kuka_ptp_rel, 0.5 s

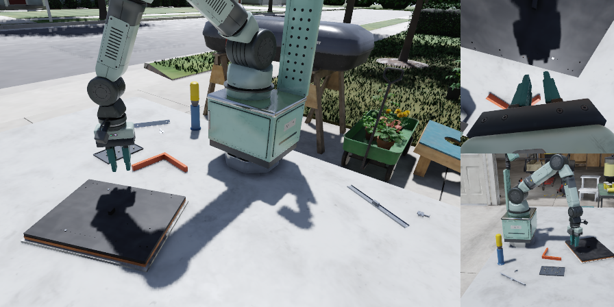R joints 7 48 -17 115 35 22 78, 403 -180 89, -1 0 -100, 77 -64 -1, 26. Camera 778 489 527, -70 -53 -48, -61 79 3

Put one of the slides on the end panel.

PTP_REL {A1 20.95, A2 -4.85, A3 7.84, A4 8.24, A5 -11.05, A6 -7.05, A7 -29.36}
